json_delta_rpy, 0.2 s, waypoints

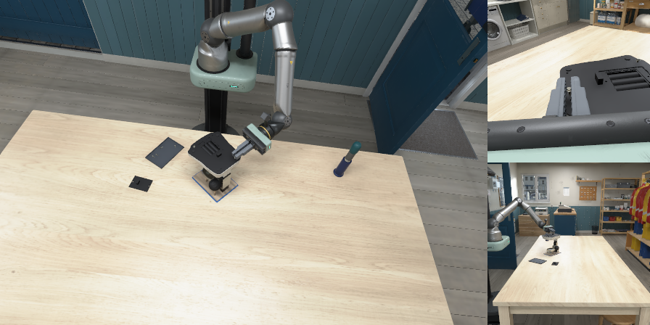R 628 160 990, 68 -70 -19, -72 -70 1, 6. Base. Camera 1219 150 1788, -57 4 -82, -7 99 9

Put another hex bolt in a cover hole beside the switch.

{"arm": {"position": {"x": -2.2, "y": 0.0, "z": -3.0}, "grip": 0.00}}
